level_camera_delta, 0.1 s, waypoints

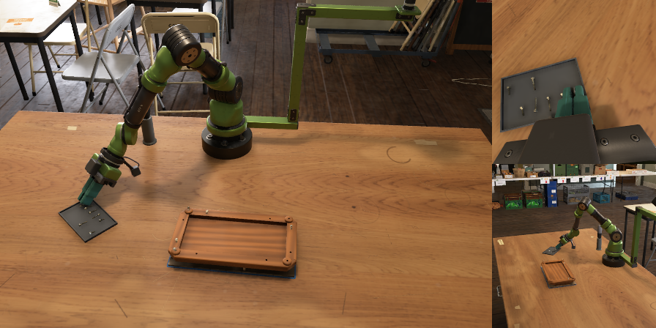R -442 808 873, -54 70 -46, -64 1 77, 6. Camera 830, 1 61 79, 100 -1 0

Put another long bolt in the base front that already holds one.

R502496500500500500494
